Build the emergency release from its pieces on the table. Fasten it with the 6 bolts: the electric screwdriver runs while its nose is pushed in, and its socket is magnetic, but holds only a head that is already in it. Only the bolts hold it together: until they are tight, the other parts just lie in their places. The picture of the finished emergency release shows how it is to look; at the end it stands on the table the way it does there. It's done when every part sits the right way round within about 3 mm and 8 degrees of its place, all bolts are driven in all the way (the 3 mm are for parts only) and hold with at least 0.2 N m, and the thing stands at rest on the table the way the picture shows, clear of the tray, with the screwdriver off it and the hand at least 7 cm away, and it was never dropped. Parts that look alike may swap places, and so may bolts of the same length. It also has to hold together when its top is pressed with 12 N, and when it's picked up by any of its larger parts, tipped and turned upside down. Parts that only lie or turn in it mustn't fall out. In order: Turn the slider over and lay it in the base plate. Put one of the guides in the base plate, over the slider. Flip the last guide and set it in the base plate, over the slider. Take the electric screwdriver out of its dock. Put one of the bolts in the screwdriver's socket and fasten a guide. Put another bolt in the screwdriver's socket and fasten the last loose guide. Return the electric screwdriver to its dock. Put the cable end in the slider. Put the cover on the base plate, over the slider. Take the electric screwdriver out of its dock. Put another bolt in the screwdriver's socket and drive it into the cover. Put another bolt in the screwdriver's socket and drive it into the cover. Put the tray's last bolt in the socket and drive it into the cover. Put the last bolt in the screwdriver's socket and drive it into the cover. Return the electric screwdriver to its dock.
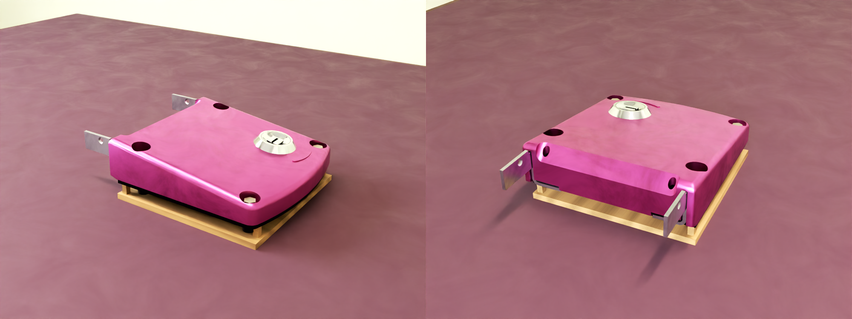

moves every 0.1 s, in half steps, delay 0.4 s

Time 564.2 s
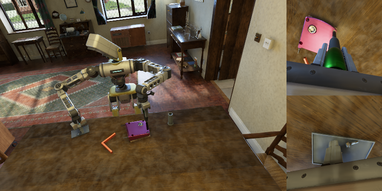C535 R343746487501600500429501430000e305664542 L484691465502600501543500410034e527641521

R502472514500476500500
R500484518500468500500
R502492521500464500500
R501492523500464500500
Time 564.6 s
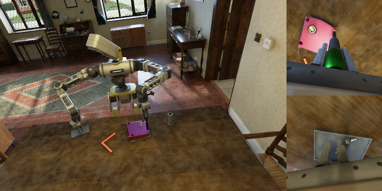C535 R344741488500600500431501428013e304661544 L484691465502600501543500410034e527641521

R501490523500464500500
R501490523500462500500
R501492523500462500500
R500492521500464500500
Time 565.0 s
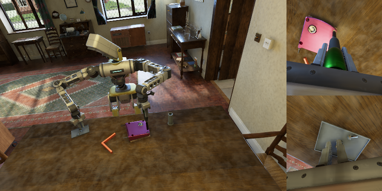C535 R344737492500600500450500414013e302658547 L484691465502600501543500410034e527641521

R501492520502464499500
R504492520502464499500
R502494521500464500500
R502496521500462500500
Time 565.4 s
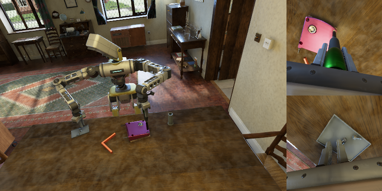C535 R344735496500600500472500404013e301656549 L484691465502600501543500410034e527641521

R501494523500462500500
R501494523500464500500
R500508518500472500500
R502528514500480500500
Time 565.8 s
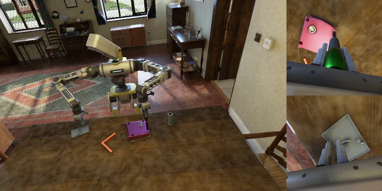C535 R344734501500600500503500400013e300653552 L484691465502600501543500410034e527641521

R502538509500488500500
R503536503
R500524500
R499510498
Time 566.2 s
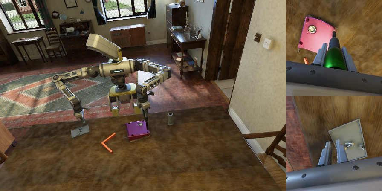C535 R345734506500600500527500404013e299651554 L484691465502600501543500410034e527641521

R500502500
hold
hold
hold
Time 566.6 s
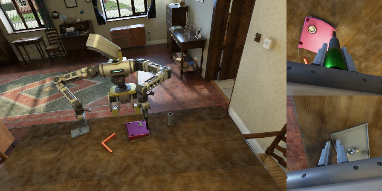C535 R345741506500600500530500405013e300654553 L484691465502600501543500410034e527641521

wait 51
R501488502
R501472502500500500506
R498462491500494500500
R492464481500488500500
R486474462500480500500
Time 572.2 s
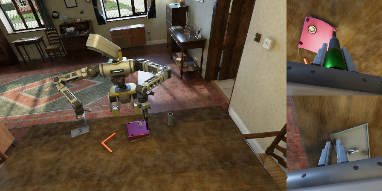C535 R345741506500600500530500405013e300654553 L484691465502600501543500410034e527641521

R480484446500470500500
R480490439500466500500
R480492439500466500500
R480494439501466502500
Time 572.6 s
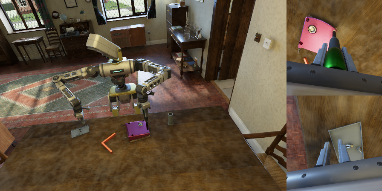C535 R344733504500600500536500407019e299651554 L484691465502600501543500410034e527641521

R480498439498466501500
R484516453498474501500
R489534475500484500500
R495540491e507510486
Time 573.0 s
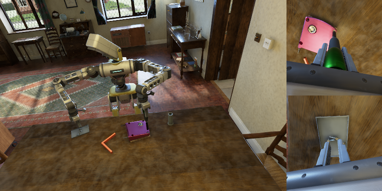C535 R340731490501600500557500418019e301655549 L484691465502600501543500410034e527641521

R497534497498498501500
R499520498
hold
hold
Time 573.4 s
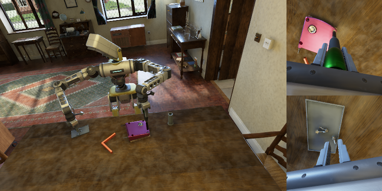C535 R337737482501600501570500429019e304660542 L484691465502600501543500410034e527641521

hold
hold
hold
hold
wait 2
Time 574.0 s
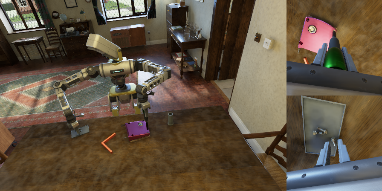C535 R336739482500600500570500429019e304661542 L484691465502600501543500410034e527641521

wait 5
R498510501
R498520501
R498524501
R498518501
R498514501
R500510500
R500506500
hold
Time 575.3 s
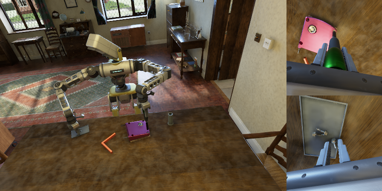C535 R336743482500600500571500429019e305662542 L484691465502600501543500410034e527641521

hold
hold
R500500500500500500495
hold
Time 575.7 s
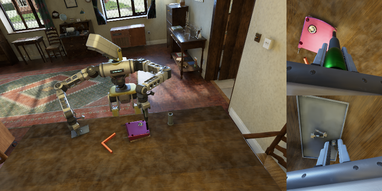C535 R336745482500600500570500429019e305663541 L484691465502600501543500410034e527641521

R500500500500500500495
hold
hold
hold
hold
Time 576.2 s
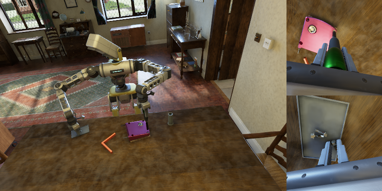C535 R336745482500600500570500429014e305663541 L484691465502600501543500410034e527641521

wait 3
R500494500
R502482499
R498480504
R496488517
R496500519
R496508511
R497512503502500499500
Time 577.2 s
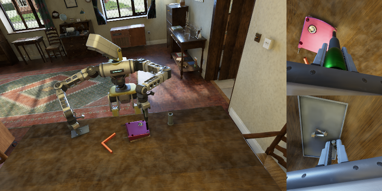C535 R336742482500600500570500429014e304662542 L484691465502600501543500410034e527641521

R500516500
R502512499
hold
R500500500
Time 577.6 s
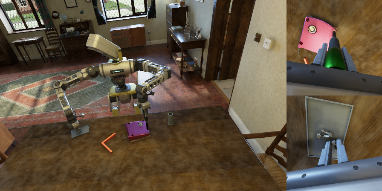C535 R335743485500600500570500429014e303660544 L484691465502600501543500410034e527641521

hold
hold
R500500500500500500514
R500500500500500500505
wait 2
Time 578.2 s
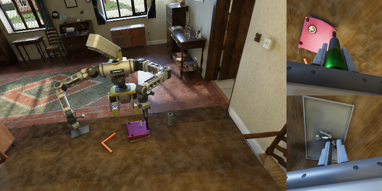C535 R335745485500600500570500429014e304662543 L484691465502600501543500410034e527641521

hold
hold
hold
hold
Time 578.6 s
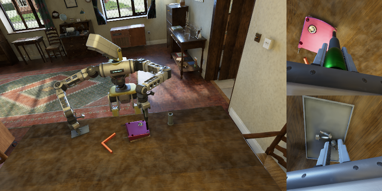C535 R335745485500600500570500429019e304662543 L484691465502600501543500410034e527641521

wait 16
R500494500
R500482500
R500466497500500500494
R496448493
R492452491
R491486492
R493518495
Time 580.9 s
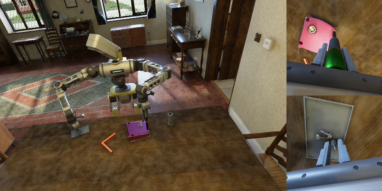C535 R336743485500600501570500429019e304661543 L484691465502600501543500410034e527641521

R499528498
R500522500
R500512500
hold
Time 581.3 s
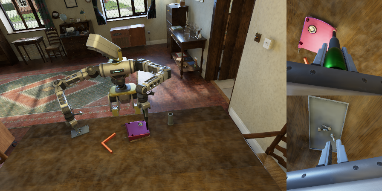C535 R334735483500600500570500429013e303658544 L484691465502600501543500410034e527641521

hold
hold
hold
hold
